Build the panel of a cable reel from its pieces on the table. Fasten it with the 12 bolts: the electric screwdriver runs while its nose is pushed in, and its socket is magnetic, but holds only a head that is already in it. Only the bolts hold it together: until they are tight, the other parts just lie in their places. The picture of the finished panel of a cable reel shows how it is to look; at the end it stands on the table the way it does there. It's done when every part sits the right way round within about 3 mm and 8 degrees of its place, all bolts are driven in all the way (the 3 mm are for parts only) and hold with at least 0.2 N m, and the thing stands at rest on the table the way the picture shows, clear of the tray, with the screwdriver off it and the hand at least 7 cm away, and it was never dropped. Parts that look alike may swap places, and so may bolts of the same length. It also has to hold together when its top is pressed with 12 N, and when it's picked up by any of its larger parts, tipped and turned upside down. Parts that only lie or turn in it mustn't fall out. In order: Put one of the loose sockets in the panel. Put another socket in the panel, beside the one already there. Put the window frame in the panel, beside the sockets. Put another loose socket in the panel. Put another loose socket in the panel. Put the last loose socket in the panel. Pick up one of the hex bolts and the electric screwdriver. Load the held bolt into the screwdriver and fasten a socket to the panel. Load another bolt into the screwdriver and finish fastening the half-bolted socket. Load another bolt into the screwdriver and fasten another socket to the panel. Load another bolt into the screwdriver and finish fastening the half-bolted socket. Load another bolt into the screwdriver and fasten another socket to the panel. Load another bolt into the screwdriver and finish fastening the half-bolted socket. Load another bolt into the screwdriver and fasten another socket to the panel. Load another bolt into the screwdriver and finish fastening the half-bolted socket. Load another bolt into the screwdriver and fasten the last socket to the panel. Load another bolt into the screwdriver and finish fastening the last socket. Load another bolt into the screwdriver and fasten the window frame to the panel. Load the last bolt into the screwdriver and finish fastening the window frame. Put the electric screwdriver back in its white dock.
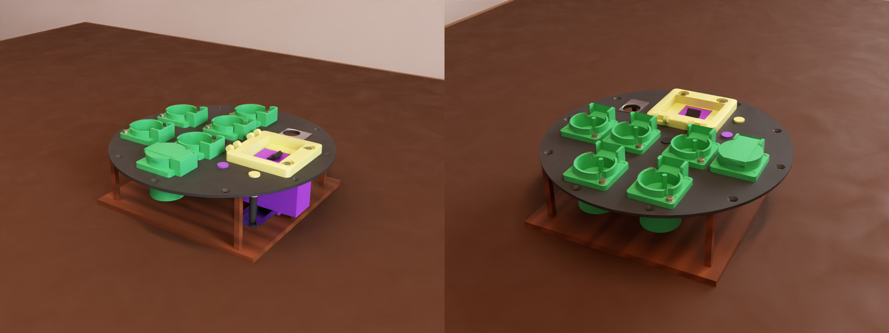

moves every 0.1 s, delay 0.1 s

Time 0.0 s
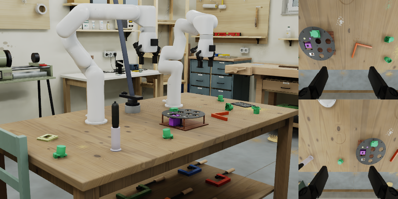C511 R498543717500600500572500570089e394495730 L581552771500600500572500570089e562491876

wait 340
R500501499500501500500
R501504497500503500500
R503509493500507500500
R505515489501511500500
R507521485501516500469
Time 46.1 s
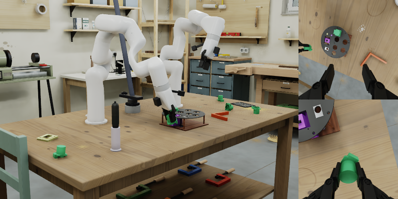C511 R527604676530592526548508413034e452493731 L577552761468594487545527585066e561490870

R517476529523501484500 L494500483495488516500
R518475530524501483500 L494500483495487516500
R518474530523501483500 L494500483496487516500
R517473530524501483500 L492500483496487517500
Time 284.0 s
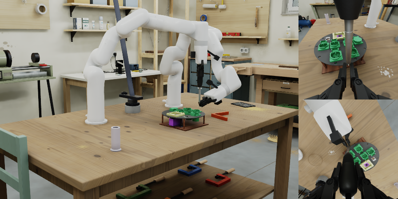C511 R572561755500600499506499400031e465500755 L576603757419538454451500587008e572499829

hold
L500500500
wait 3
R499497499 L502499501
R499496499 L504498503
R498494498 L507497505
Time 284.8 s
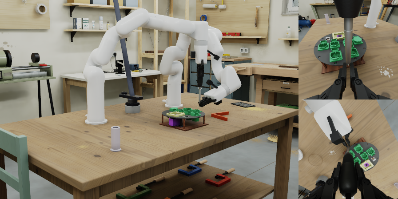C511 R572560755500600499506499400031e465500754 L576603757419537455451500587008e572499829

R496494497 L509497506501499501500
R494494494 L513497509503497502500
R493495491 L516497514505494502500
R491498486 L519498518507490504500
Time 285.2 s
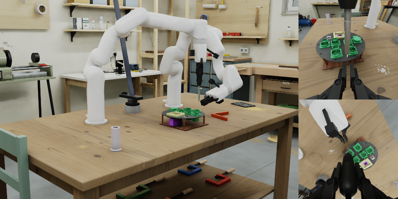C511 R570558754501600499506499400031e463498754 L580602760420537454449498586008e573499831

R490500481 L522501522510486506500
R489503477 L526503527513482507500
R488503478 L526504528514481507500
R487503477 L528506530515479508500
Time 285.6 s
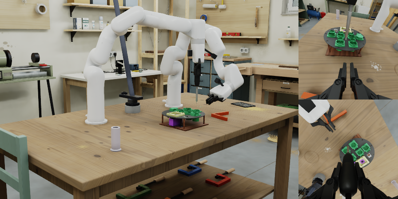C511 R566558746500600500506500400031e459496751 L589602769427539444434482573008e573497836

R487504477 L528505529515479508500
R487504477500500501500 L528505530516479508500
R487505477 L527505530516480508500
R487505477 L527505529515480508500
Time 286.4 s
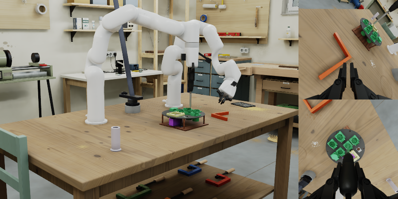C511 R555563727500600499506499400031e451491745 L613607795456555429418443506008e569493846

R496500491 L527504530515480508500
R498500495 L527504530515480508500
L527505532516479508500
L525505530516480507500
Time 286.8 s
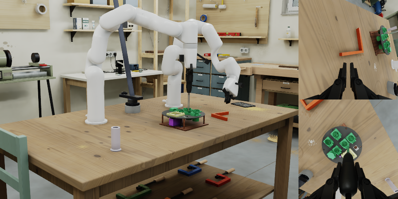C511 R553564722500600499506500400031e449491744 L626609809471567432430437467008e568492849

L527505530516480507500
L527505530515480508500e504502495
L526506532515480508500
L527505532516479508500
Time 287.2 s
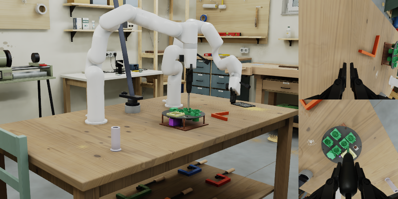C511 R553564722500600499506499400031e449491744 L637611822482579442452441435008e569492849

L527505530516480507500
L526505530516480508500
L526505531516479508500
L526504531515480507500
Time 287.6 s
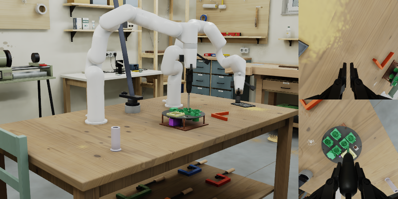C511 R553564722500600499506499400031e449491744 L649614836487590457483456412008e573494846

L526505531515480508500
L527504533516479508500
L526504532516480508500
L523503529514482507500e522521484
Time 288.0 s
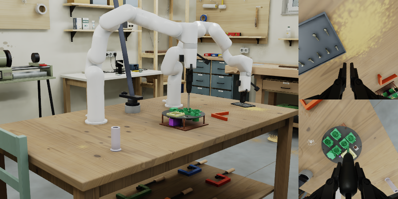C511 R553564722500600499506499400031e449491744 L660616849487596475516477404008e581500840

L519504524512485506500
L515503517509489504500
L510502511506493502500
L505501507503495501500
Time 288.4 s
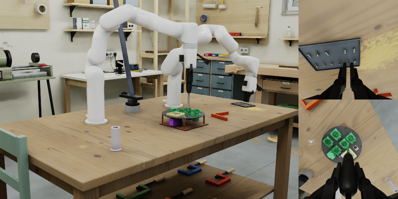C511 R553564722500600499506499400031e449491744 L669617860482598489539496408008e590508835

L502501503
hold
hold
hold
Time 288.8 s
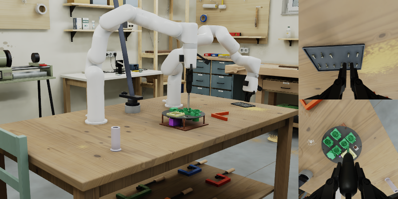C511 R553564722500600499506499400031e449491744 L670617862481598490543499410008e591510835

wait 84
R502503500 L501504500500501500500
R504506500 L501508500
R503509500 L501512500500501501500
R503507500 L502512501500501500500
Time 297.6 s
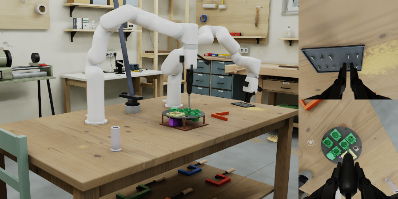C511 R554565722499600499506499400031e450491744 L670619862481598491542499409008e592511835

R501506499 L501510501
R501504500 L500507500
R500502500 L500503499
hold
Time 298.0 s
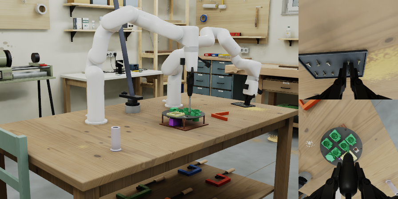C511 R554568722500600499506499400031e451491744 L671623862481598491541499409008e594513835

R500500500
hold
L500501499500500500492
hold
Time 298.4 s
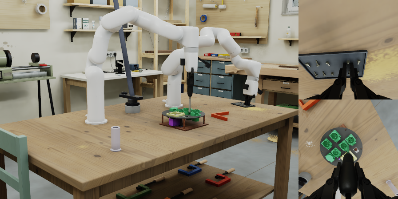C511 R554568722500600499506499400031e451492745 L671623862481598491541499409008e594513835

hold
hold
L500501500
hold
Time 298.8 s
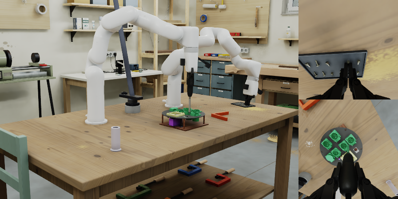C511 R554568722500600499506499400031e451492745 L671623862481598491542499409002e594513834

hold
hold
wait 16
R500500500 L500500500
R500501500 L500497500
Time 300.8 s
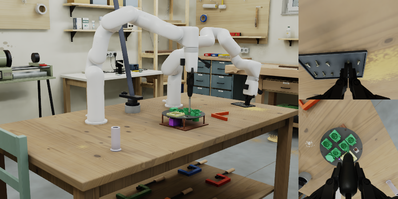C511 R554568722500600499506499400031e451492745 L671623862481598491541499409002e594513835

R500501500 L499494498500501500500
R500502500 L497491495498503499500
R501502500 L493489490496506498500
R500502500 L487489486493509497500
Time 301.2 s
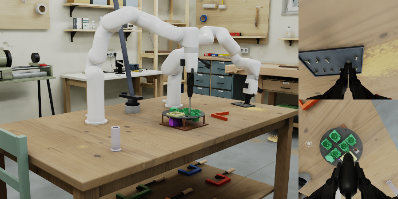C511 R554569722500600499506499400031e451492745 L670621860482598490538497408002e592511835

R500501500 L482489479490514495500
R500502500 L477493474488516494500
R500504499 L475495470486519493500
R499505499 L474496470485519493500
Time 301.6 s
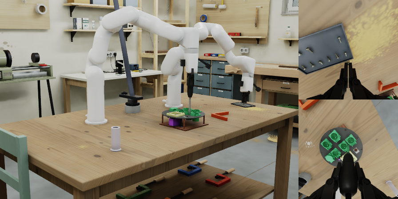C511 R555570722499600499506500400031e452492745 L662617850486597478518480404002e584502838

L473495468484520492500
R499505500 L475495468485520492500
R500505500499500500500 L474495469485519493500
R499505500 L473495469485519493500
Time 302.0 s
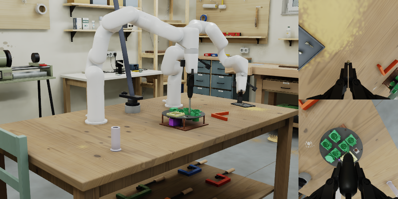C511 R555570722500600500506500400031e452492745 L650615837488591461485459410002e575495845

L472495468485520492500
R499505499 L471496467485521493500
L471495468484520493500
R500505500 L470495468484520493500
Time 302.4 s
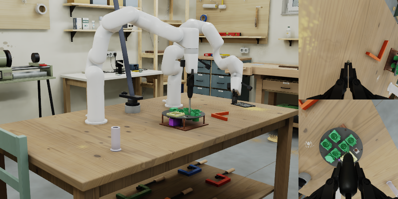C511 R555570722500600500506500400031e452492745 L638613823483582445455444430002e569492849

R499505500 L471495468485520493500
L471496468485520493500
R499505500 L472496469484520493500
L472496470484520493500
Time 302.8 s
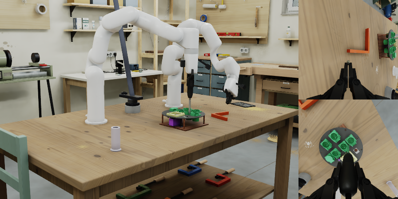C511 R555570722500600499506499400031e452492745 L625611809473571435432438461002e567491850

L471496469484520493500
R500505499 L471497470485519492500
L471497470485520492500
L471496469485520493500
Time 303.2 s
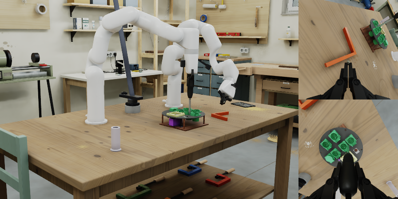C511 R555571722499600499506500400031e452492745 L613609796461559429418442498002e567492848

R499505500 L473496469485520493500
L473496470485520493500e505505485
L471497470485520493500
R499505499 L472496470485520492500
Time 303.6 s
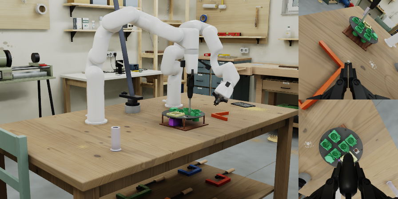C511 R555571722500600499506499400031e452492745 L600607783445548432418455535002e570494843

R499506499 L474496471485519492500
L472494469485520493500
L473495472485520493500
L474495473485520493500
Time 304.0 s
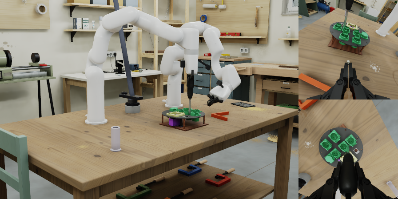C511 R555571722500600500506500400031e452492745 L589605770431541440429475566002e571496837

R499506499 L475497475487517494500
L478497477489515494500
L483498482492511495500
R499506500 L490499488494507497500
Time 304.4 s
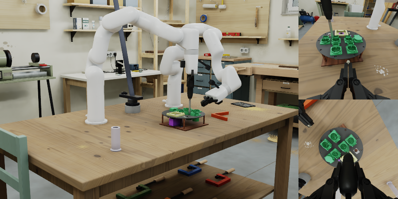C511 R555571722500600500506500400031e452492745 L578604760421537452446495584002e572498831

L494500494497504499500
L497500497
R500506499 L500500499
L500500500500500500500
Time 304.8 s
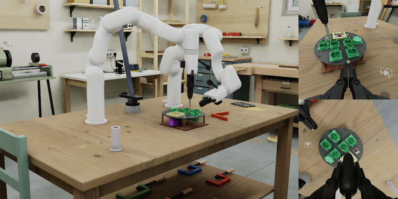C511 R555571722500600499506499400031e452492745 L576604757419537454451500587002e572499829

hold
hold
Re499500504
hold
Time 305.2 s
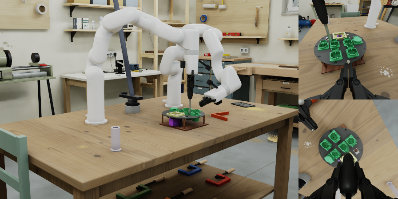C511 R555572722500600499507499400031e452492745 L576604757419537454451500587002e572499829

hold
R499505500
hold
hold
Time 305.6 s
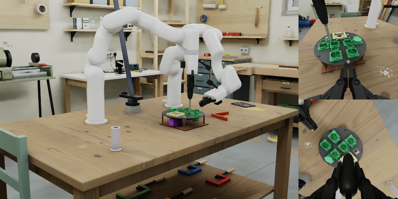C511 R555572722500600499506499400031e452492746 L576604757419537454451500587002e572499829

hold
hold
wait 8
R499504499
R499503499
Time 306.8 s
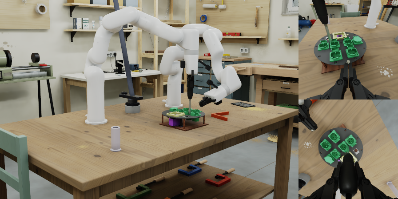C511 R555572722500600499506499400031e452492746 L576604757419537454451500587002e572499829

R499501500
R499499500
R499499500500498500500
R499499500500496500500
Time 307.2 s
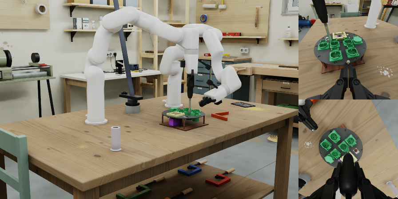C511 R555571722500600499506499400031e452492746 L576604757419537454451500587002e572499829

R499498501
R499496501500498501500
R500493500500499501500
R500490500
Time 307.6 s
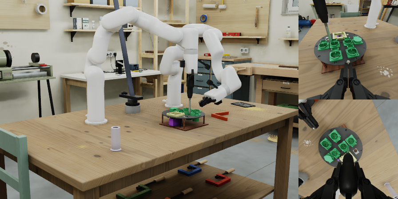C511 R554571722501600499510499401031e451491745 L576604757419537454451500587002e572499829

R499491500
R497494500
R496495500
R497495500
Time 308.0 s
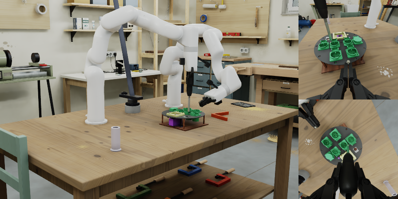C511 R554567722500600499510499401031e451491745 L576604757419537454451500587002e572499829

R498498500
hold
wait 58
R500497501
R501495502
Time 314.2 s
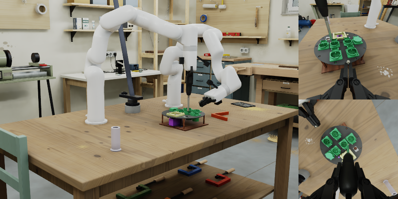C511 R553567722500600499510499401031e449491745 L576604757419537454451500587002e572499829

R503492505500501500500
R505490509500502500500
R508491515500503500500
R510492519500504500500
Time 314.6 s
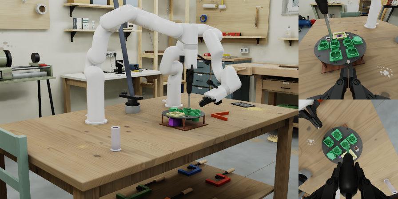C511 R554564724500600499509499400031e450491745 L576604757419537454451500587002e572499829

R512494523500504500500
R512493524500505499500
R512493525500505500500
R513493523500505500500
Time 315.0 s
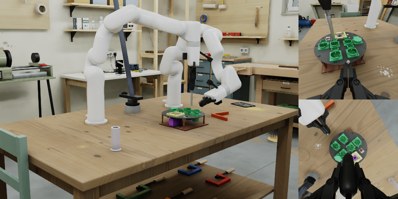C511 R559561733500600499502499400031e453492747 L576604757419537454451500587002e572499829

R513494524500505500500
R512494524500505500500
R512493525500505500500
R512493523500505499500
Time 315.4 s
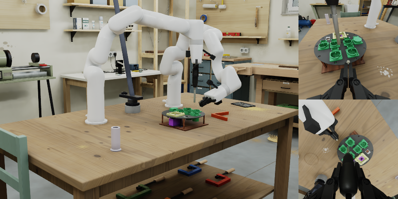C511 R564559744500600499494499400031e458495750 L576604757419537454451500587002e572499829

R512493521500505499500
R511493519500504500500
R508496514500503500500
R506497510500502500500
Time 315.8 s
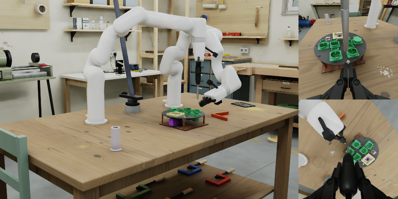C511 R569556753500600499487499401031e463498753 L576604757419537454451500587002e572499829

R503498505
hold
hold
hold
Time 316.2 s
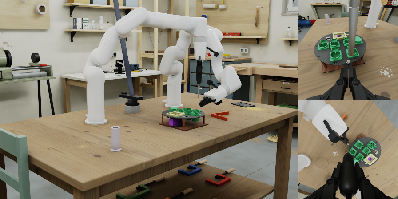C511 R571556756500600499485499401031e464499754 L576604757419537454451500587002e572499829

hold
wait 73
R502501499
R504505499
R504508499
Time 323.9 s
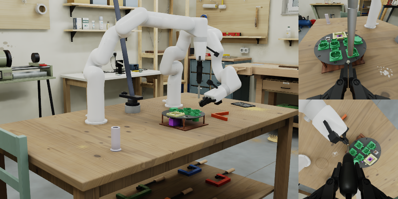C511 R571556755500600499485499401031e465499754 L576604757419537454451500587002e572499829

R504508500
R503505499
R502503499
R500502500500499500500
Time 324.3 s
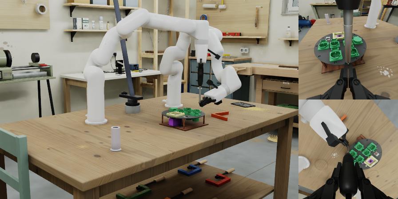C511 R573559755500600499485499401031e466500755 L576604757419537454451500587002e572499829

R499502500500497500500
R499501500500497500500e499500503
R500501499500498500500
R500501500500502500500
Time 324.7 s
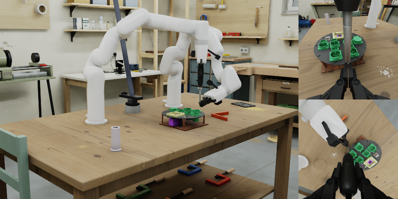C511 R573560755500600499489499401031e466500755 L576604757419537454451500587002e572499829

R500501500500506500500
R500501501500507500500
R499501501500506500500
R499501501500502500500
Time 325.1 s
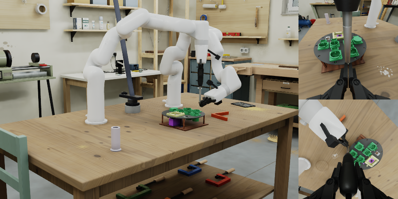C511 R573560755500600499481499402031e466500755 L576604757419537454451500587002e572499829

R500501500500498500500
R500502500500496500500
R500502500501497500500
hold
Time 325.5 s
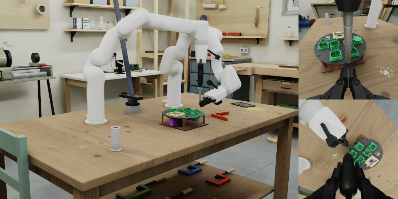C511 R573560755501600499483499401031e466500755 L576604757419537454451500587002e572499829

R500502500500499500500
hold
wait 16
R500501500500499500500
R500501500500497500500
